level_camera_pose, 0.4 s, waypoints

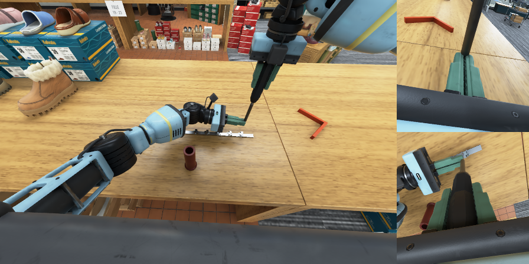R 187 237 362, -1 100 -3, 98 1 -22, 27. L 176 411 363, 98 8 -16, -16 0 -99, 2. Base. Camera 1259, 0 80 60, 100 0 0
R547559341499600497598501478027 L544603341598508484484500401002 B500500500

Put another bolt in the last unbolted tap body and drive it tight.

R547560341500600498598500478000 L544602341599504483483500401000 B500499500
